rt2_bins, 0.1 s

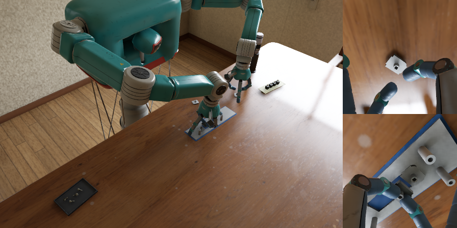R 432 34 15, -11 1 -99, -99 6 11, 5, tips 0 -9 111, 89 0 114, 0 10 111, -88 0 115. L 398 295 29, 0 0 -100, -80 -60 0, 15, tips 0 14 111, 92 0 112, 0 -14 111, -96 0 109. Base. Camera 917 -643 816, -52 52 -67, 70 71 1

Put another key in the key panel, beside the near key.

0 128 128 127 128 128 129 250 128 128 128 128 128 128 128 128 128 128 128 128 128 128 128 128 128 128 224 128 128 128 128 128 128 128 128 128 128 128 128 128 128 128
